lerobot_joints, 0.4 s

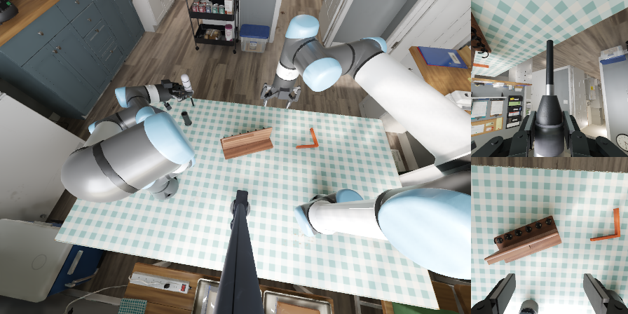R joints 27 -5 97 93 91 25, 407 -92 333, 3 1 -100, 5 -100 -1, 85. L joints -44 -24 145 123 22 -87, 499 347 266, 66 -66 -36, 71 71 0, 35. Camera -100 9 842, 42 6 -91, 15 -99 0
{"right_j1.pos": 27.4, "right_j2.pos": -5.2, "right_j3.pos": 97.5, "right_j4.pos": 93.5, "right_j5.pos": 90.7, "right_j6.pos": 24.6, "right_grip.pos": 100, "left_j1.pos": -44.0, "left_j2.pos": -24.5, "left_j3.pos": 145.4, "left_j4.pos": 123.4, "left_j5.pos": 21.5, "left_j6.pos": -87.0, "left_grip.pos": 41}

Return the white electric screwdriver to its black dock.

{"right_j1.pos": 19.5, "right_j2.pos": -11.1, "right_j3.pos": 106.4, "right_j4.pos": 96.4, "right_j5.pos": 90.7, "right_j6.pos": 16.7, "right_grip.pos": 100, "left_j1.pos": -50.8, "left_j2.pos": -13.2, "left_j3.pos": 131.4, "left_j4.pos": 78.3, "left_j5.pos": 27.0, "left_j6.pos": -132.7, "left_grip.pos": 0}
